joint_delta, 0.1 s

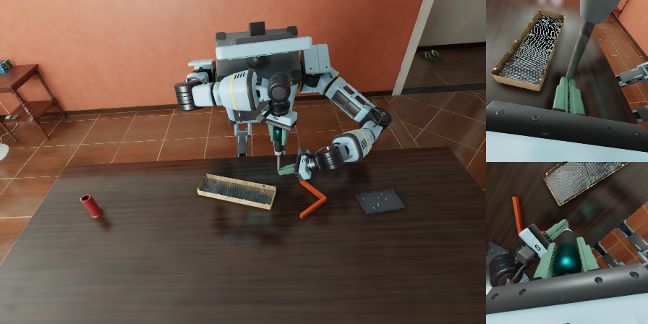R joints 143 3 -86 84 -71 97 117, 463 57 239, 0 0 -100, -57 -82 0, 34. L joints 91 45 -66 103 -59 62 -66, 465 71 74, -23 -83 -50, -96 27 0, 1. Torso joints 315. Base. Camera 1240 -22 887, -72 -5 -69, 0 100 -8

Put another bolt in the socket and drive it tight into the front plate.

R501500501500501499500486 L500500500500500499500499
